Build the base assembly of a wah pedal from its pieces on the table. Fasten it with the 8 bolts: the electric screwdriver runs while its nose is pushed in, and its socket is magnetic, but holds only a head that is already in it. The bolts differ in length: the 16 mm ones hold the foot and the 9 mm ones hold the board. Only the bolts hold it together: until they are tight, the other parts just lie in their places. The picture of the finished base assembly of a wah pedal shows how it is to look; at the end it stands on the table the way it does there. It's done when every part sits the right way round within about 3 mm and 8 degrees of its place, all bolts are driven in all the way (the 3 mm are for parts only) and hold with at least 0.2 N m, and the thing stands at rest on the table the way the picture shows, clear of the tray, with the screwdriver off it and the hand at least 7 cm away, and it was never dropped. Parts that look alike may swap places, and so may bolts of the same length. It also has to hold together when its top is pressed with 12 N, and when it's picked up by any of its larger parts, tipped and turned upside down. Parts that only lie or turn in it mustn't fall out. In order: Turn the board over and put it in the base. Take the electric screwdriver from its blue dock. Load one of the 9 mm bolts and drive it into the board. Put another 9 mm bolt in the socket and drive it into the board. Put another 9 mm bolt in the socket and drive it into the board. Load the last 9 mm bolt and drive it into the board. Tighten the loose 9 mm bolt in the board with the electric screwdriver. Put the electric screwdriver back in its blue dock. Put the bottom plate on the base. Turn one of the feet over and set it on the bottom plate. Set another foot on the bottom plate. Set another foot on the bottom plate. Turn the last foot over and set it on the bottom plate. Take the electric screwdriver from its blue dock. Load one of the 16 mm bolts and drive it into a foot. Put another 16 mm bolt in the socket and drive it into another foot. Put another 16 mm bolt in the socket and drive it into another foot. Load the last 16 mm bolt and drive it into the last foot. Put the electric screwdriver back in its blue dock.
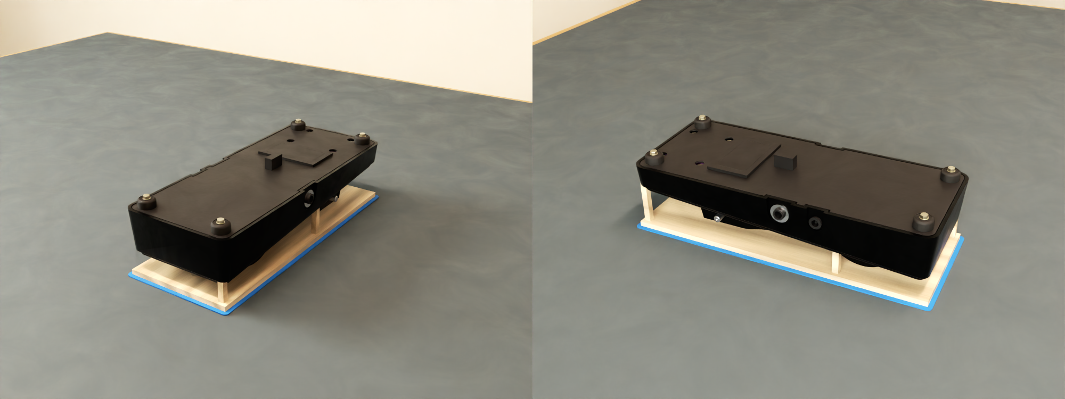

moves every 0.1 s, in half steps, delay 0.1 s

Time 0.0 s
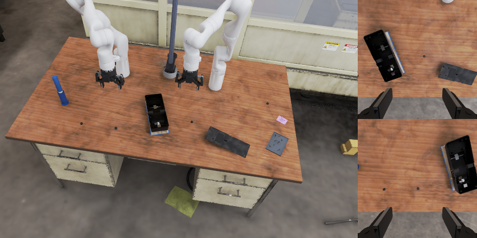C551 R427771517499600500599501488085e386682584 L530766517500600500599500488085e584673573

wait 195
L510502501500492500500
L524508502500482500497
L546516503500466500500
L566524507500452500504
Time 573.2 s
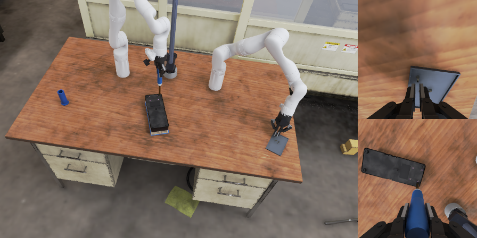C551 R488780561499600499452500588030e434670608 L670836501487594468593500463007e634701547

hold
hold
hold
Re493500491
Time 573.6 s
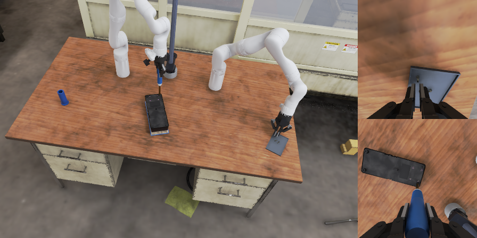C551 R488780561499600499452500588030e434670608 L670836501487594468593500463007e634701547

hold
hold
hold
hold
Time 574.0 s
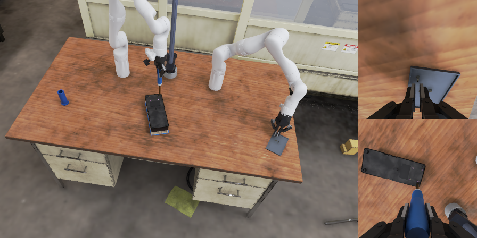C551 R488780561499600499452500588030e433670607 L670836501487594468593500463007e634701547

hold
hold
hold
hold
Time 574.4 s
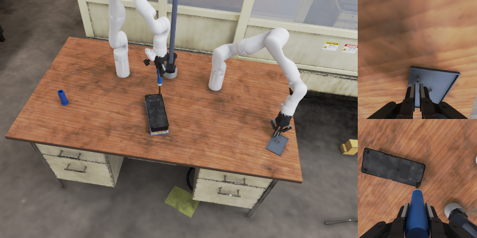C551 R488780561499600499452500588030e433670607 L670836501487594468593500463007e634701547

hold
hold
hold
hold
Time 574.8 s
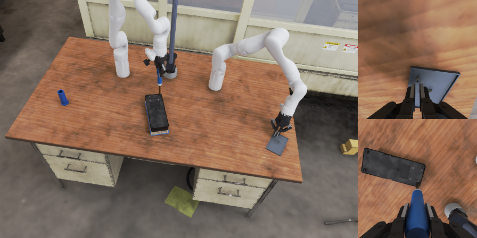C551 R488780561499600499452500588030e433670607 L670836501487594468593500463007e634701547

hold
hold
hold
hold
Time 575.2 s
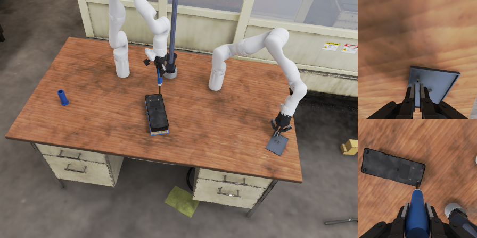C551 R488780561499600499452500588030e433670607 L670836501487594468593500463007e634701547

hold
hold
hold
hold
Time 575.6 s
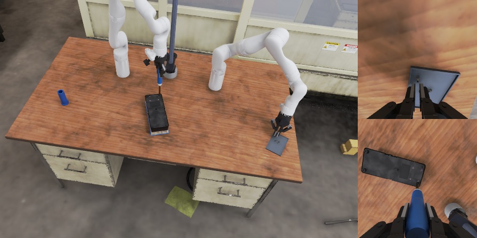C551 R488780561499600499452500588030e433670607 L670836501487594468593500463007e634701547

hold
hold
hold
hold
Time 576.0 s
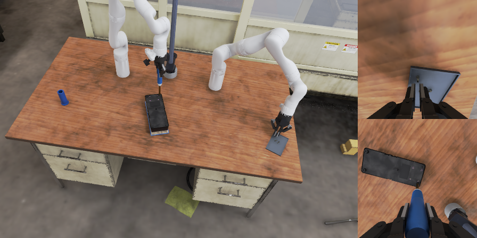C551 R488780561499600499452500588030e433670607 L670836501487594468593500463007e634701547

hold
hold
hold
hold
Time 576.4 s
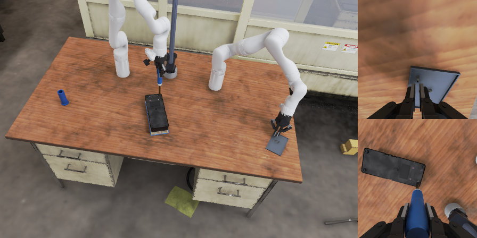C551 R488780561499600499452500588030e433670607 L670836501487594468593500463007e634701547

hold
hold
hold
hold
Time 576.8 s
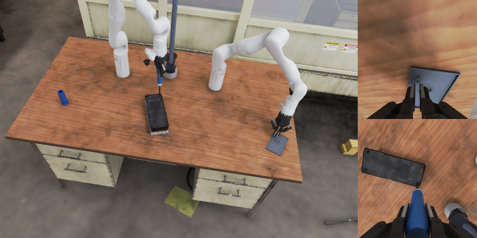C551 R488780561499600499452500588030e433670607 L670836501487594468593500463007e634701547

hold
hold
hold
hold
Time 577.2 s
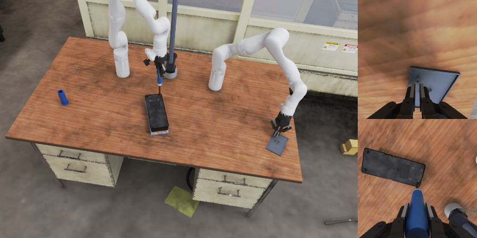C551 R488780561499600499452500588030e433670607 L670836501487594468593500463007e634701547

hold
hold
hold
hold
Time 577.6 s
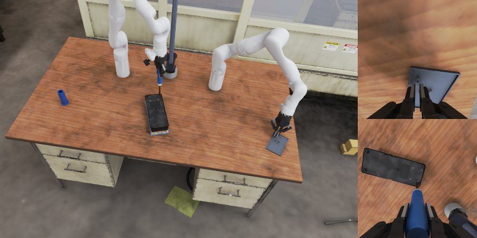C551 R488780561499600499452500588030e433670607 L670836501487594468593500463007e634701547

hold
hold
hold
hold
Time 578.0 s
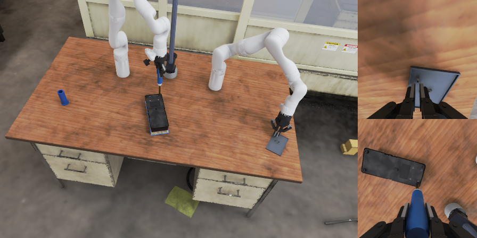C551 R488780561499600499452500588030e433670607 L670836501487594468593500463007e634701547

hold
hold
hold
hold
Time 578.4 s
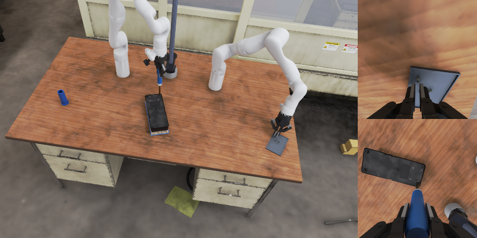C551 R488780561499600499452500588030e433670607 L670836501487594468593500463007e634701547

hold
hold
hold
hold
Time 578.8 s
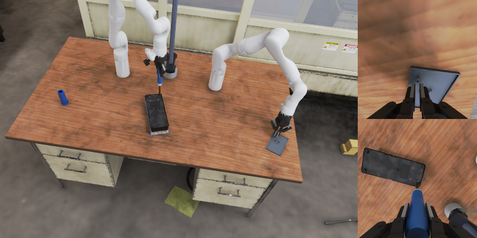C551 R488780561499600499452500588030e433670607 L670836501487594468593500463007e634701547

hold
hold
hold
hold
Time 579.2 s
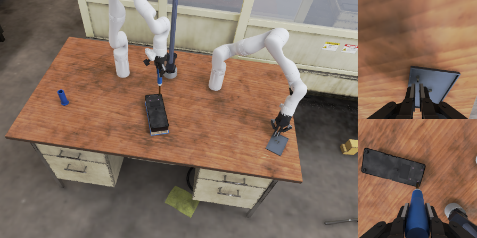C551 R488780561499600499452500588030e433670607 L670836501487594468593500463007e634701547

hold
hold
hold
hold
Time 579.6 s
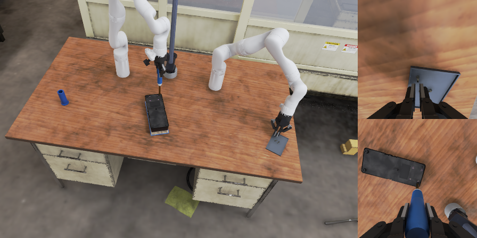C551 R488780561499600499452500588030e433670607 L670836501487594468593500463007e634701547

hold
hold
hold
hold
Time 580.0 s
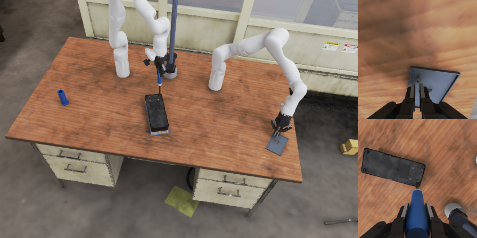C551 R488780561499600499452500588030e433670607 L670836501487594468593500463007e634701547

hold
hold
hold
hold
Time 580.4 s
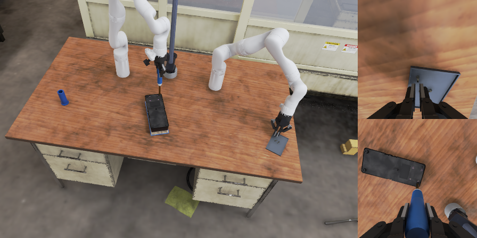C551 R488780561499600499452500588030e433670607 L670836501487594468593500463007e634701547

hold
hold
hold
hold
